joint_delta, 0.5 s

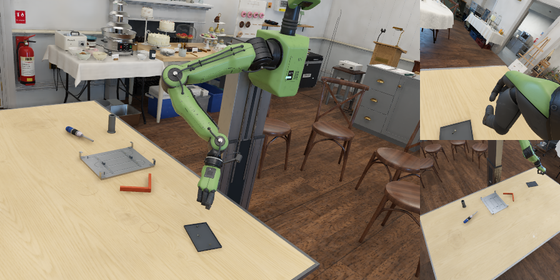R joints -44 67 112 -54 106, 313 -484 935, 10 -3 -99, 64 -76 9, 3, tips 18 34 106, 18 60 108, 7 43 74, -10 40 66. Torso joints 861. Base. Camera 1125 -1194 1657, -71 58 -40, 57 80 15

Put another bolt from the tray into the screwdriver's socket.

R499500500499501501t500500501i500500500m500500500r500500499 B482500493
